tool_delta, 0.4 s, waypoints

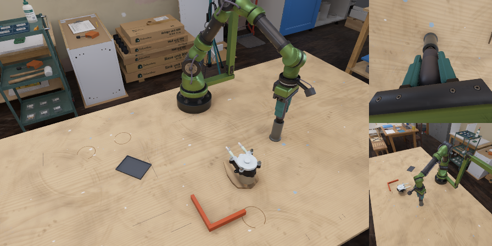R 342 641 805, 0 100 0, -70 0 -71, 32. Camera 783, -3 65 76, 100 4 0

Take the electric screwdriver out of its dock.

R500502433500500500468
